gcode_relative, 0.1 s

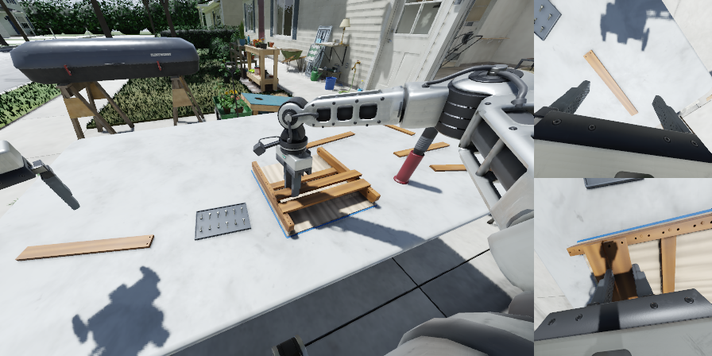R 452 -224 71, -12 -1 -99, 99 3 -12, 32. L 420 279 182, 0 0 -100, -50 87 0, 110. Base. Head -20 40. Camera 120 -29 426, 72 -26 -64, -34 -94 0

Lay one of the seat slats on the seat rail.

T1 G91 G1 X-0.2 Y-0.5 Z-0.9 A0.0 B0.0 C0.0 S22.4
